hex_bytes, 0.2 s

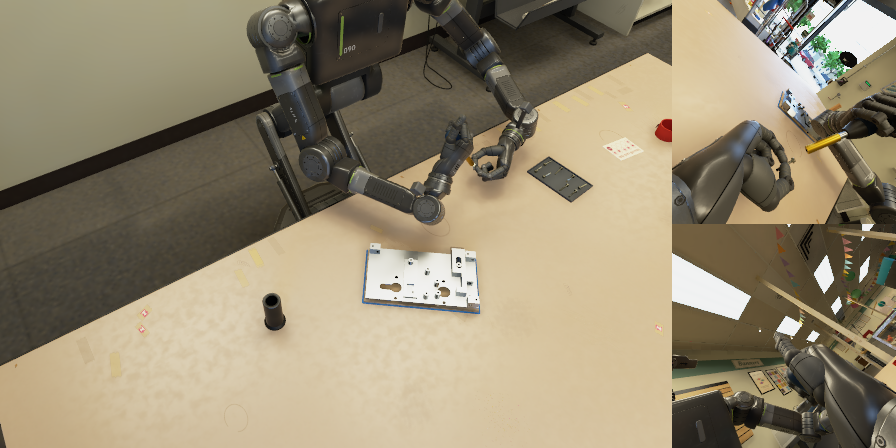R 259 809 1001, -21 -38 90, 84 -54 -3, 0, tips 67 94 79, 21 47 84, 5 42 81, -12 38 77, -29 48 78. L 359 993 1018, -96 14 -23, -26 -20 94, 0, tips 18 -38 107, 19 -52 108, 6 -44 69, -10 -41 62, -21 -40 56. Base. Camera 1057, 0 77 64, 100 0 0

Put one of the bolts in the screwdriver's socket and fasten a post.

800800800800800800FFF80080080080080080080080080080080080080080080084F7DA8127FD7E1823FFF800800800800800800800800800800800800800800800800800800
